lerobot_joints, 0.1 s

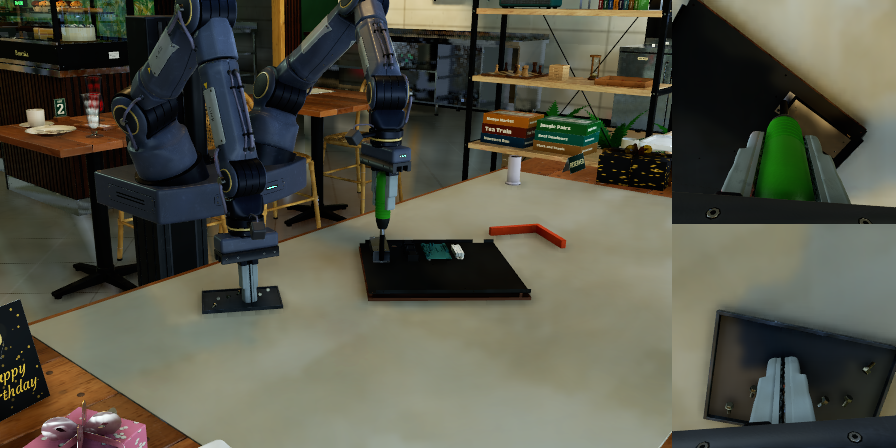R joints -9 52 -27 107 0 16 13, 455 -261 16, 8 -3 -100, -36 -93 0, 2. L joints -12 52 11 81 -32 58 -65, 528 49 149, -1 -1 -100, -97 25 0, 31. Torso joints 531. Base. Camera 1395 -1073 546, -63 71 -30, 75 67 1
{"right_j1.pos": -9.1, "right_j2.pos": 52.4, "right_j3.pos": -27.0, "right_j4.pos": 106.9, "right_j5.pos": 0.0, "right_j6.pos": 16.2, "right_j7.pos": 13.3, "right_grip.pos": 1, "left_j1.pos": -12.3, "left_j2.pos": 52.2, "left_j3.pos": 10.7, "left_j4.pos": 81.5, "left_j5.pos": -32.4, "left_j6.pos": 58.3, "left_j7.pos": -65.3, "left_grip.pos": 29, "t1.pos": 531.0, "forward.pos": 0.0, "left.pos": 0.0, "turn_left.pos": 0.0}

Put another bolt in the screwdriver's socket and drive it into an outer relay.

{"right_j1.pos": -9.1, "right_j2.pos": 52.5, "right_j3.pos": -27.0, "right_j4.pos": 106.8, "right_j5.pos": 0.0, "right_j6.pos": 16.2, "right_j7.pos": 13.3, "right_grip.pos": 0, "left_j1.pos": -12.1, "left_j2.pos": 52.7, "left_j3.pos": 10.6, "left_j4.pos": 81.5, "left_j5.pos": -32.4, "left_j6.pos": 57.9, "left_j7.pos": -65.4, "left_grip.pos": 0, "t1.pos": 530.8, "forward.pos": -0.1, "left.pos": -0.2, "turn_left.pos": 0.0}
